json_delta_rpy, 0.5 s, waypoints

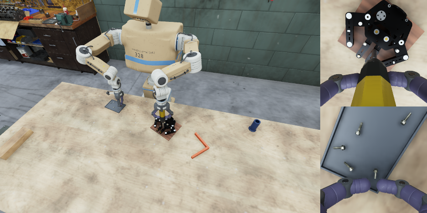R 323 -178 20, 0 0 -100, -97 -25 0, 7, tips 0 -12 130, 0 11 131. L 469 211 141, 1 0 -100, -26 97 0, 28, tips 0 23 129, 0 -22 129. Base. Camera 1049 408 916, -64 -23 -73, -29 96 -5

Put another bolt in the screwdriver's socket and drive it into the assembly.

{"right": {"position": {"x": 0.1, "y": 0.1, "z": 0.0}, "thumb": {"thumb_x": 0.0, "thumb_y": 0.0, "thumb_z": -0.1}, "index": {"index_x": 0.0, "index_y": 0.1, "index_z": -0.1}}, "left": {"position": {"x": -0.3, "y": 0.5, "z": -3.4}, "grip": 0.11, "thumb": {"thumb_x": 0.0, "thumb_y": -15.8, "thumb_z": -7.9}, "index": {"index_x": 0.0, "index_y": 23.3, "index_z": -12.4}}, "base": {"forward": 0.0, "left": -0.2, "turn_left": 0.0}}
